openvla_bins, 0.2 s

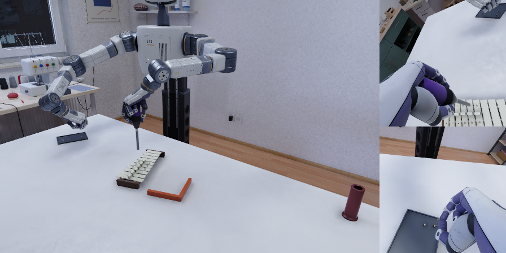R -576 13 1420, -12 76 63, 94 -12 32, 0, tips 18 40 106, 19 52 108, 7 45 63, -10 43 56, -22 42 51. L -218 -28 1093, 0 93 37, 100 -3 8, 27, tips 14 -23 124, 23 -65 125, 6 -65 125, -10 -44 56, -22 -42 51. Base. Camera 617, 1 -93 -38

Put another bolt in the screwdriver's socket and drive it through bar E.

134 125 123 128 154 139 0 128 128 128 128 128 128 128 128 128 128 128 128 128 128 128 124 121 132 128 128 128 31 128 128 128 128 128 128 128 128 128 128 128 128 128 128 128 128 128 128
